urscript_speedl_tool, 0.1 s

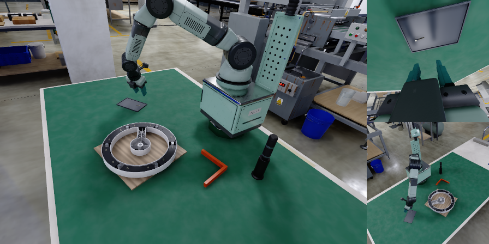R -212 540 1031, 11 91 40, -91 -7 41, 43. Camera 616, 4 58 81, 100 -6 0

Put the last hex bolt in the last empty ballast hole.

speedl(in_tool([0.012, -0.006, 0.000, -0.32, -0.04, -0.65]), a=5)
rq_move(140)
